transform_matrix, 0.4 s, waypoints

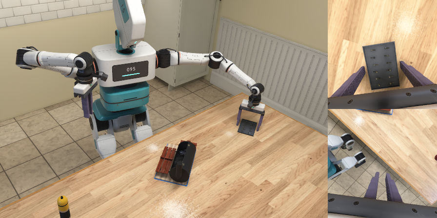R 373 -291 300, 0 0 -100, 76 -65 0, 21. L 435 650 12, 0 0 -100, -76 -65 0, 112. Base. Camera 1522 -521 1094, -74 39 -55, 44 90 6
right matrix: 0.650 0.760 -0.002 0.373 0.760 -0.650 -0.002 -0.291 -0.003 0.000 -1.000 0.300; gripper: 0.021
left matrix: 0.651 -0.759 0.003 0.435 -0.759 -0.651 0.002 0.650 0.001 -0.004 -1.000 0.012; gripper: 0.112
base: 0.000 0.000 0.000

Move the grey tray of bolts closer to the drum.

right matrix: 0.648 0.761 0.001 0.373 0.761 -0.648 -0.004 -0.291 -0.002 0.003 -1.000 0.300
left matrix: 0.652 -0.758 0.001 0.435 -0.758 -0.652 0.001 0.650 0.000 -0.001 -1.000 0.010; gripper: 0.071
base: 0.000 0.000 0.001
